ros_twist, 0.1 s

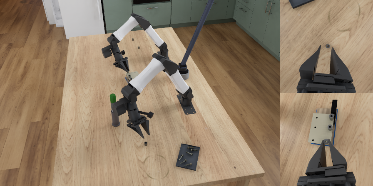R 377 -69 62, -29 58 -76, 89 45 0, 14. L 361 573 62, -23 43 -88, 88 47 0, 34. Camera 510 1535 1064, -11 -79 -60, -99 16 -4

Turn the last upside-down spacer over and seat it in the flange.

right_twist: {linear: {x: 0.000, y: 0.000, z: 0.000}, angular: {x: 0.00, y: 0.00, z: 0.00}}
right_gripper: {position: 0.010}
left_twist: {linear: {x: 0.013, y: 0.018, z: -0.052}, angular: {x: -0.02, y: 0.03, z: 0.00}}
left_gripper: {position: 0.034}
